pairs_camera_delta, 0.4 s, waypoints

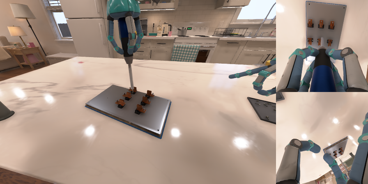R 356 -1 274, -56 72 41, -83 -45 -33, 13, tips 0 -13 111, 96 0 109, 0 13 111, -95 0 110. L -31 -128 279, 8 84 53, 41 46 -79, 23, tips 0 19 121, 18 0 121, 0 -18 121, -19 0 122. Base. Camera 263, 0 -83 -56

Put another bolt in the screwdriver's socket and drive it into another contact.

R: position x=+40 y=+3 z=+14 rotation rx=-20.1 ry=+37.0 rz=+11.6 grip=+1 thumb thumb_x=+0 thumb_y=+0 thumb_z=+0 index index_x=+0 index_y=+0 index_z=+0 middle middle_x=+0 middle_y=+0 middle_z=+0 ring ring_x=-2 ring_y=+0 ring_z=-2 | L: position x=-16 y=+18 z=+17 rotation rx=+1.6 ry=+2.1 rz=+6.2 grip=-14 thumb thumb_x=+0 thumb_y=-28 thumb_z=-19 index index_x=-38 index_y=-1 index_z=-31 middle middle_x=-1 middle_y=+39 middle_z=-35 ring ring_x=+39 ring_y=-1 ring_z=-34 | base forward=+0 left=+0 turn_left=+0.0
